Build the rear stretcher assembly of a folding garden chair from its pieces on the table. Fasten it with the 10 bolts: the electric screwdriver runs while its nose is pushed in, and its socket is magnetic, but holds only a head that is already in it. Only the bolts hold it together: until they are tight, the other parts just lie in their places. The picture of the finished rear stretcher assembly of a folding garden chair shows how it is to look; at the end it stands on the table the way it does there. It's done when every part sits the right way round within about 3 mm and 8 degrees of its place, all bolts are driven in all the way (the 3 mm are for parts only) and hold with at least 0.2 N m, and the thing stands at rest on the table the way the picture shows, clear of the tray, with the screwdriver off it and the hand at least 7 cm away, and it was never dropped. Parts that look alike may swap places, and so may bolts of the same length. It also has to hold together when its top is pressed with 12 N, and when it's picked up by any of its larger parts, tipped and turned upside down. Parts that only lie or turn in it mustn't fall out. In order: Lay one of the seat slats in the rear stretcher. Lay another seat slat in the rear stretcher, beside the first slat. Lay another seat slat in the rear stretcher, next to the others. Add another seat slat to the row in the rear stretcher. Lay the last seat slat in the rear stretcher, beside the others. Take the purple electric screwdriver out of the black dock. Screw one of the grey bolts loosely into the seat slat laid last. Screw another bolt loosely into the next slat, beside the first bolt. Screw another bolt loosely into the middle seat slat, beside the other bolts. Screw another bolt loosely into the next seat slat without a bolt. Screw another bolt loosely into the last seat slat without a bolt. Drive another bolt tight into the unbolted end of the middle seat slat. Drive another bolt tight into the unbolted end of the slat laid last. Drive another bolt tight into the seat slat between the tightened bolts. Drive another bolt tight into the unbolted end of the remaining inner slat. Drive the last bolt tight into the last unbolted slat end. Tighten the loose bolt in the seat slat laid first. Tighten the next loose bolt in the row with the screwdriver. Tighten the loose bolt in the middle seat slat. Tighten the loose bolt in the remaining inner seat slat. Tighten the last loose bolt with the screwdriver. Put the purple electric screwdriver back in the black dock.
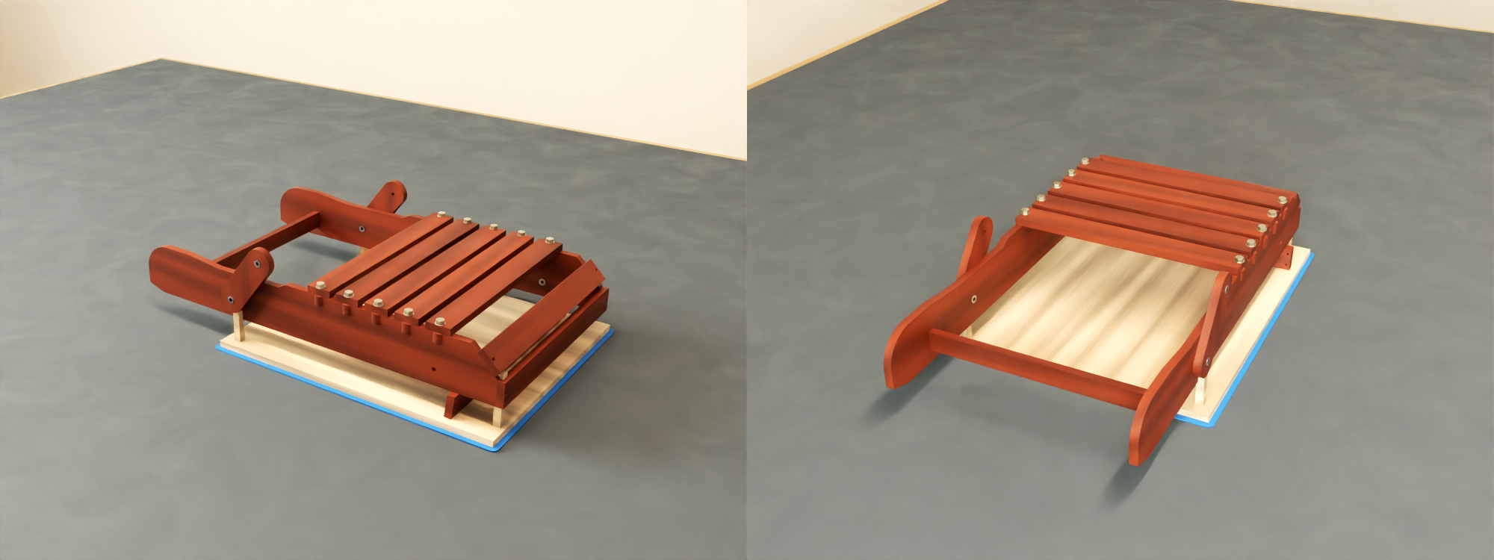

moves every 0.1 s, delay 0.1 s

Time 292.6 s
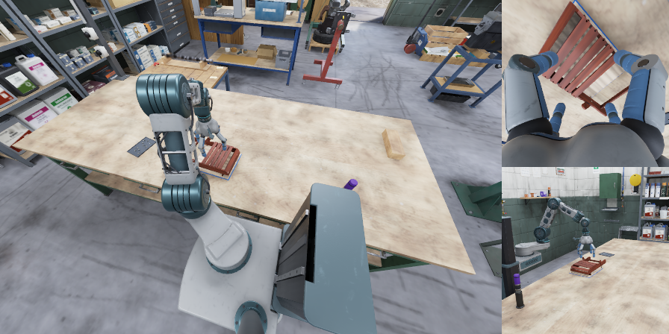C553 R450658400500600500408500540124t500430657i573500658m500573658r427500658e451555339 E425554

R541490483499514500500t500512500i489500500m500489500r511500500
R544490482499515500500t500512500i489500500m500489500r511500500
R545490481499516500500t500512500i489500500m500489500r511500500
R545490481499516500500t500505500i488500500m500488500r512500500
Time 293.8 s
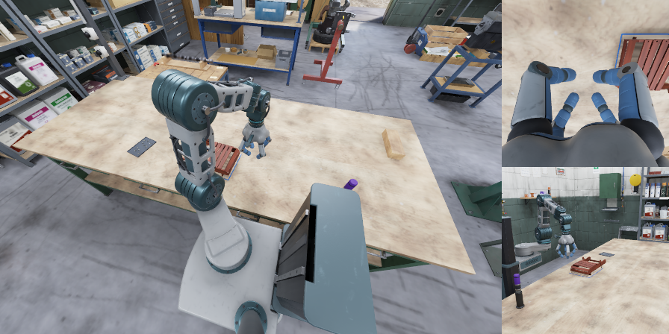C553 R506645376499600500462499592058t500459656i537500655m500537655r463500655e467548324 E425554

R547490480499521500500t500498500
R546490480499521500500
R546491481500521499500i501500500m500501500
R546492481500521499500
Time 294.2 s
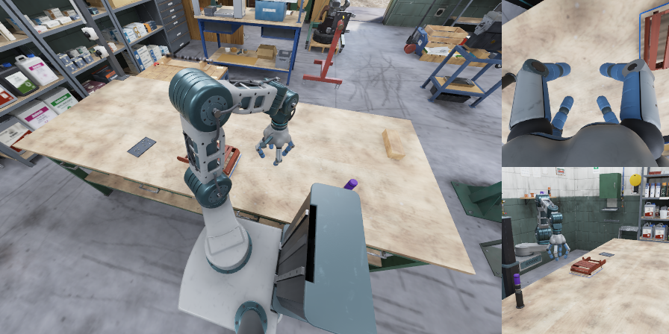C553 R526640367499600500493500600075t500453658i547500657m500547657r453500657e475548325 E425554

R547493482500520500500
R547493483500519500500
R547494482500519500500
R546495481499518500500
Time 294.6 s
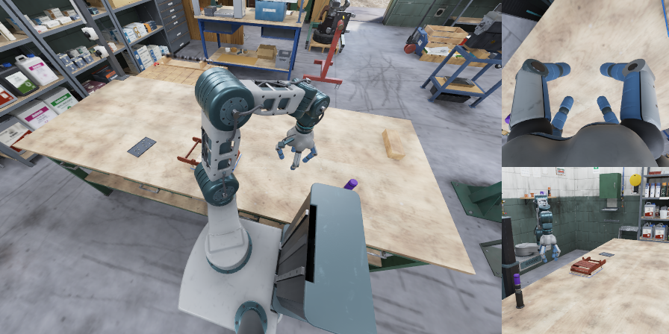C553 R546637359499600500523500597076t500452658i547500657m500547657r453500657e487549326 E425554

R546496480499517499500
R546496480500516499500
R545496479500515500500
R546496480500514500500
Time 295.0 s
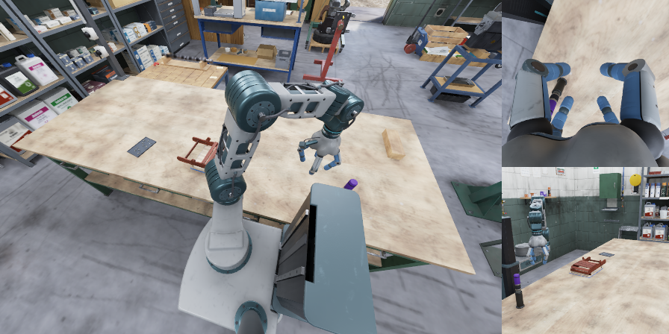C553 R566635350499600500547501588076t500452658i547500657m500547657r453500657e501552327 E425554

R544497482500513499500
R542498483500511499500
R537500484500509499500
R534501486500507499500
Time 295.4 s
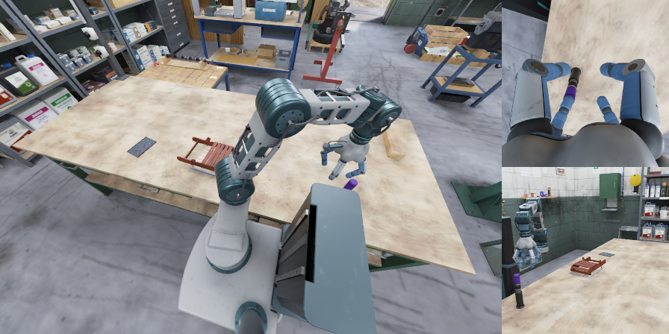C553 R585634342499600500563501577076t500452658i547500657m500547657r453500657e517555326 E425554

R528501489
R523500490
R517500492
R512500495
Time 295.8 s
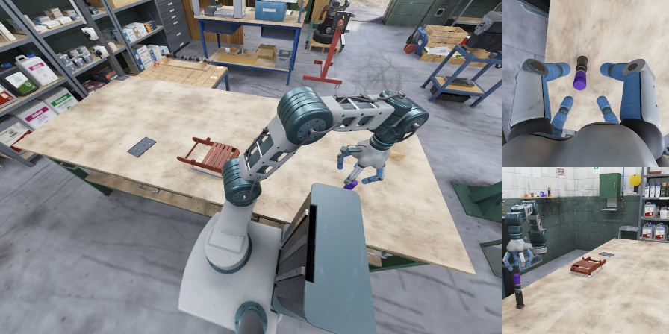C553 R598634336499600499568501573076t500452658i547500657m500547657r452500657e528559324 E425554

R507500498
hold
hold
hold
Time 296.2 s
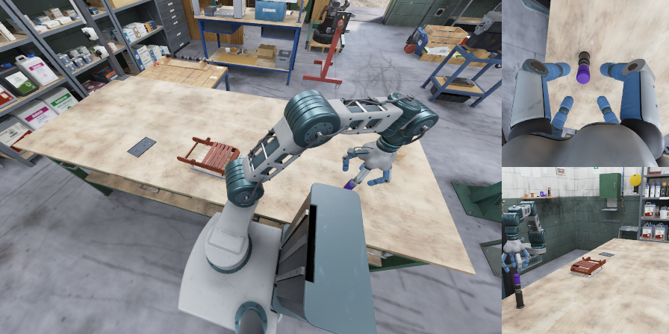C553 R601634335499600500568501573076t500452658i547500657m500547657r452500657e531560323 E425554

hold
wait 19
R500501499
R501503499
R501507499
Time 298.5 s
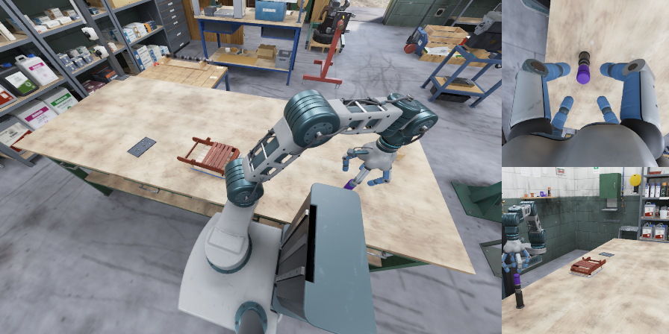C553 R601634334500600500568501573076t500452658i547500657m500547657r452500657e531560323 E425554

R502511498
R502515497
R502519497
R501524497
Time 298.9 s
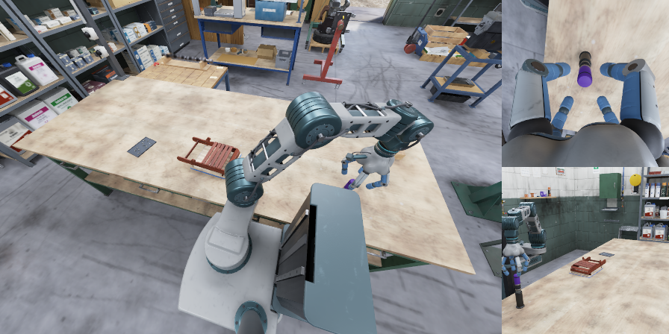C553 R602640334499600500568501573076t500452658i547500657m500547657r452500657e532561323 E425554

R501528499
R500531500
R499531500
R499529500
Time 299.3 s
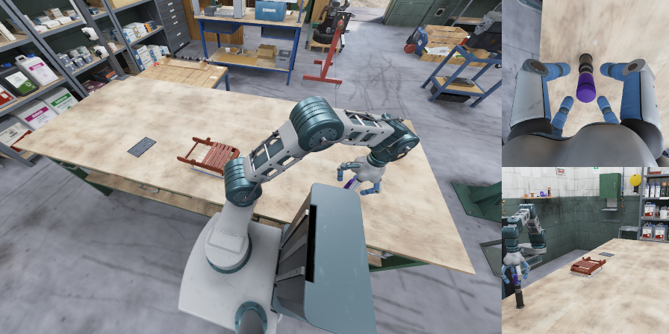C553 R602652333499600500568501573076t500452658i547500657m500547657r452500657e535564324 E425554

R500526500
R500522500
R499518500
R499513500
